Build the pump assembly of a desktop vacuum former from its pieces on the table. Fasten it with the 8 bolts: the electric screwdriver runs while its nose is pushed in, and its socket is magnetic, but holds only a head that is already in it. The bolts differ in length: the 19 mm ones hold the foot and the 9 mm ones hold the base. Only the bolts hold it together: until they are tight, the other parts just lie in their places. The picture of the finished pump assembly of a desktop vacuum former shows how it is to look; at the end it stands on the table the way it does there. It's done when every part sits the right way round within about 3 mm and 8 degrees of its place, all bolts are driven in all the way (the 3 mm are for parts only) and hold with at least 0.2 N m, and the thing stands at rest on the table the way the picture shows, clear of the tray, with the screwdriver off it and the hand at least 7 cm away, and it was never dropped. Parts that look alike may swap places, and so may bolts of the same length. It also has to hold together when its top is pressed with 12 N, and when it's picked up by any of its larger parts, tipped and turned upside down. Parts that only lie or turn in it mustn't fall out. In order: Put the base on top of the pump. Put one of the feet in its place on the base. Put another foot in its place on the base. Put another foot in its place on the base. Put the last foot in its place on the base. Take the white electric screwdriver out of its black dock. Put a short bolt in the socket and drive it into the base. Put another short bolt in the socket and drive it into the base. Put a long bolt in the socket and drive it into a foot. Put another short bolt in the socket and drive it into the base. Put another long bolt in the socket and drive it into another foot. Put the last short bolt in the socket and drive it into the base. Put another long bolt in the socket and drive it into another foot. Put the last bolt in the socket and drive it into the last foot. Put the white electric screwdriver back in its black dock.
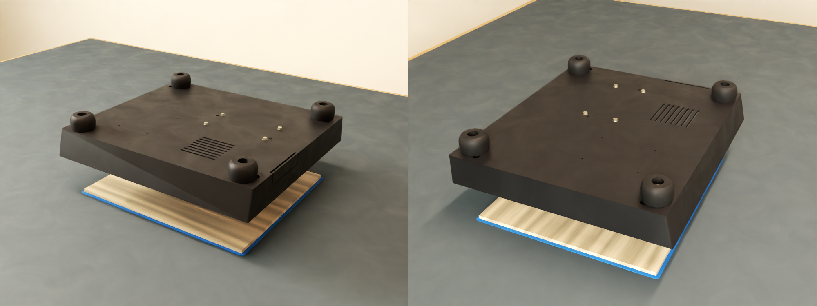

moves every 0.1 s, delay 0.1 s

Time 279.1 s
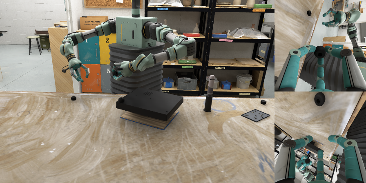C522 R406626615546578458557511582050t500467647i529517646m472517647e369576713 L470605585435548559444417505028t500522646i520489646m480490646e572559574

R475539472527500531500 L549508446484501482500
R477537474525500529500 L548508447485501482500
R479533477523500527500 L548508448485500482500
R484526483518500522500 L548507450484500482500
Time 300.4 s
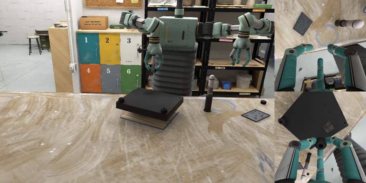C522 R524590562500600500510500599028t500480646i520512646m480511646e484528622 L650582576499600499403499477047t500532647i527484646m472484646e701537622

B496529526
B494541536
B492549542
B492552545
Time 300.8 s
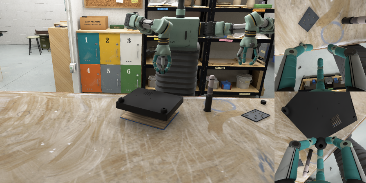C522 R536591559501600500505500600028t500480646i520512646m480511646e501528615 L661581579501600499404501472047t500532647i527484646m472484646e717537630

B492550544
B493543539
B495534531
B497522520
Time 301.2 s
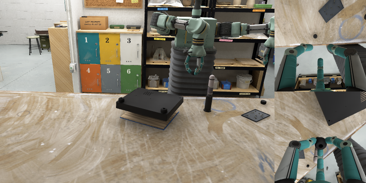C522 R585590553499600500490500600028t500480646i520512646m480511646e532528604 L705583590499600499409499458047t500532647i527484646m472484646e745537647

hold
hold
hold
hold
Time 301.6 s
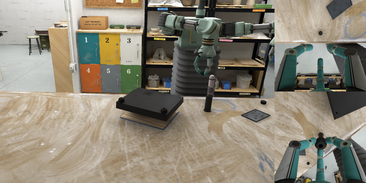C522 R594590552500600500487500599028t500480646i520512646m480511646e541528602 L714582594499600499411499455047t500532647i527484646m472484646e753537651

hold
hold
hold
hold
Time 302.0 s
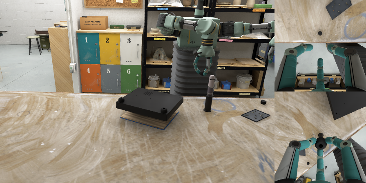C522 R594590552500600500487500599028t500480646i520512646m480511646e542528602 L713582594500600499411499455047t500532647i527484646m472484646e753537652

hold
hold
hold
hold
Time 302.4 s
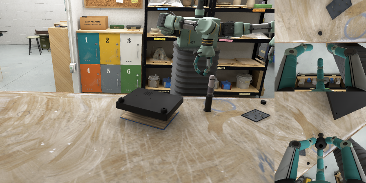C522 R593590552500600500487500599028t500480646i520512646m480511646e541528602 L713582594500600499411499455047t500532647i527484646m472484646e753537652

hold
Rm517489492
hold
hold
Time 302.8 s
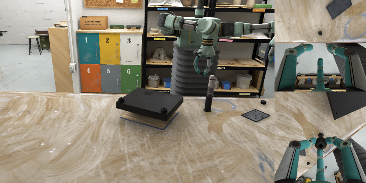C522 R594590552500600500487500599028t500480646i520512646m480511646e541528602 L713582594500600499411499455047t500532647i527484646m472484646e753537652

Rm518489491
Ri483489491
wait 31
R498499502 L499499501t500501500i501499501m499499501
R494500504 L499503501
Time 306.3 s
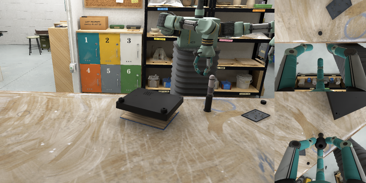C522 R594590552500600500487500599028t500480646i520512646m480511647e541528602 L713582594500600499411499455047t500532647i527484646m472484646e753537652

R488502507 L499509501m499499500
R476506512 L499521502
R464511517 L499532503
R451515523m519490490 L499546503
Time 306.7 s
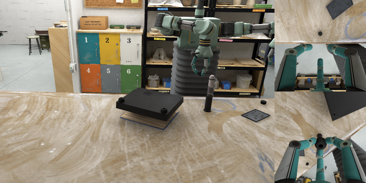C522 R589592554500600499487501599028t500480646i520512646m480511647e538528602 L713587594500600499411499455050t500533647i528483647m471484647e753538652

R442518527 L499556503
R437519530 L499563503
R434520531 L499567503
R434520532 L500568503
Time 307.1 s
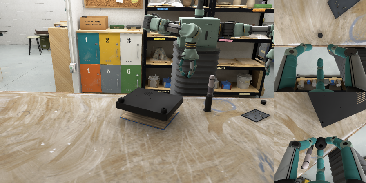C522 R574597561500600499487501599028t500480646i520512646m481512646e520531608 L713602594500600500411500455050t500533647i528483647m471483646e754544653

R434521532 L500568503
R434521531 L500567503
R434521531 L500566504
R434521531 L499560504e494517488
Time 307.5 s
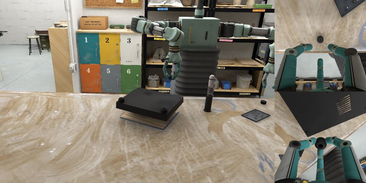C522 R554604571500600499487501599028t500480646i520512646m481512646e502535619 L713624595500600500411500455050t500533647i528483647m471483646e753550652

R434521531m518489490 L499552504
R434521532 L499538503
R434521532 L499527502
R435521532500500501500m518489491
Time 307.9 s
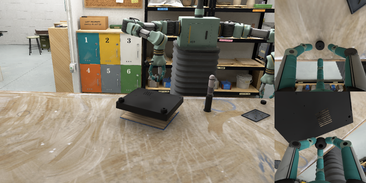C522 R533611580500600499487501599028t500480646i520512646m481511646e487539634 L713642596499600500411499455050t500533647i528483647m471483646e752555648

R438521530 L500506501
R448525525
R460528519
R476526512
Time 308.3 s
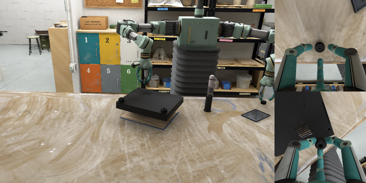C522 R511619590500600499487501599028t500480646i520512646m481511646e477543649 L713646596499600499411499455050t500533647i528483647m471483646e751557648

R488522507
R496513503
R499506502499500500500
hold
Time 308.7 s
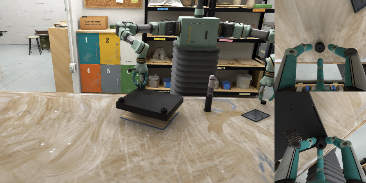C522 R507626592500600500487500599028t500480646i520512646m481511646e475546653 L713646596499600499411499455050t500533647i528483647m471483646e751557648

hold
hold
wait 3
R500499501
hold
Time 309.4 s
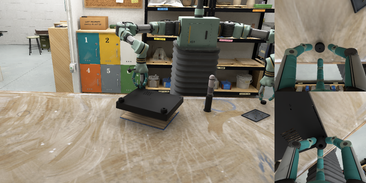C522 R507626592500600499487501599028t500480646i520512646m481511646e475547653 L713646596499600499411499455050t500533647i528483647m471483646e751557648

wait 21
Ri484489492
hold
hold
Ri483489491
hold
R500500501500500499500
R500502501
